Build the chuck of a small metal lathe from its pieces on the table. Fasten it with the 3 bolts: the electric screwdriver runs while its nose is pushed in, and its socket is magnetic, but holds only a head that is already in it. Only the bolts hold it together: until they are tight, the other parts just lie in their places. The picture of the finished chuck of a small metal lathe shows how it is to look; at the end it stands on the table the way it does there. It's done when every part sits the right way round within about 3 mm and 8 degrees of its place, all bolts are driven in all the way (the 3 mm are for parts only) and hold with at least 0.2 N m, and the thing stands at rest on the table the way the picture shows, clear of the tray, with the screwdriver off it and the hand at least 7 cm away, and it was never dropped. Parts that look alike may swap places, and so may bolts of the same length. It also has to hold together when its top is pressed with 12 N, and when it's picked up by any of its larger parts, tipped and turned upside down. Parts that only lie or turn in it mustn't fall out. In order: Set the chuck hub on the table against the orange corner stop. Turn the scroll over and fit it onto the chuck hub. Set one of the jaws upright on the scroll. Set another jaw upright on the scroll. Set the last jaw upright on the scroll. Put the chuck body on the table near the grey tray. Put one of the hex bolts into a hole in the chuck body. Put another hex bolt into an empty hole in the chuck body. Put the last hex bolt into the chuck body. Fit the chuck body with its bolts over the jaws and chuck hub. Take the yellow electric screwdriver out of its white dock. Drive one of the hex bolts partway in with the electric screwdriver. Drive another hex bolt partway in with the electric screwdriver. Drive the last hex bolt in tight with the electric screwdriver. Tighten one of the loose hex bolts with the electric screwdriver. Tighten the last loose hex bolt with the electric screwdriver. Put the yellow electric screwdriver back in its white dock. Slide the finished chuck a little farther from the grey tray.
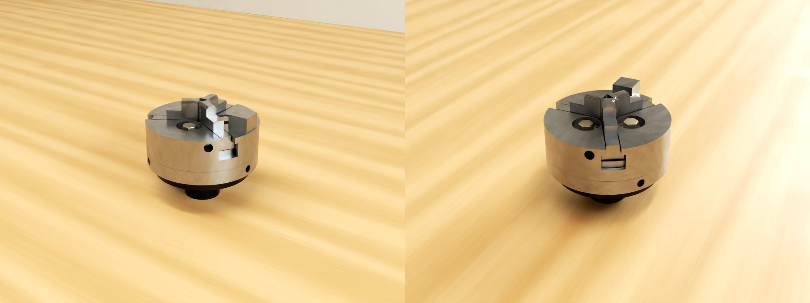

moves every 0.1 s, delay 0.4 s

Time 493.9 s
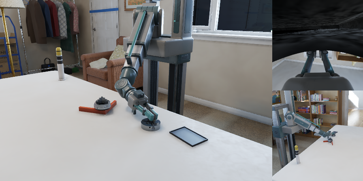C518 R513587444551523417585500553007e490560511

R500503500
R500503500
R500503500501500500500
R500503500
R500503500
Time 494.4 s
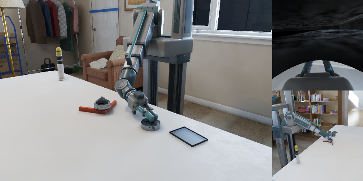C518 R513588443552524418585499553007e489561510

R500504500
hold
R500504500501500500500
hold
R500505500
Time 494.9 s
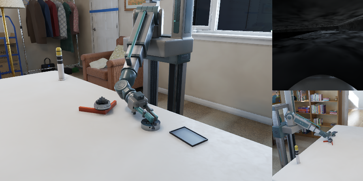C518 R513589443552525418584499554007e489562510

hold
R500504500
R500504499500500501500
R500503499
R500500500500500500500
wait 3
